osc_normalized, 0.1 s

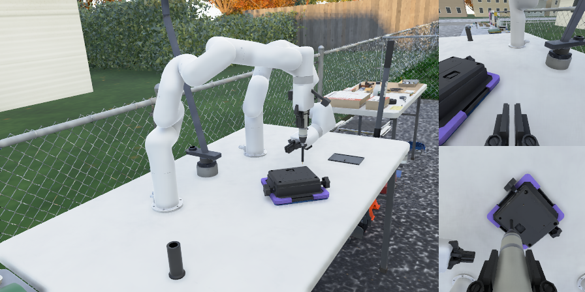R 444 83 285, 0 -1 -100, 0 -100 1, 34. L 312 236 101, -34 -90 -27, -94 35 0, 6. Camera 1039 -1213 677, -59 74 -32, 80 60 -7

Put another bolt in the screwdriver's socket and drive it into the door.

[0.062, -0.061, -0.025, 0.000, 0.000, 0.000, 1.00, 0.000, 0.000, 0.000, 0.000, 0.000, 0.000, 0.81]
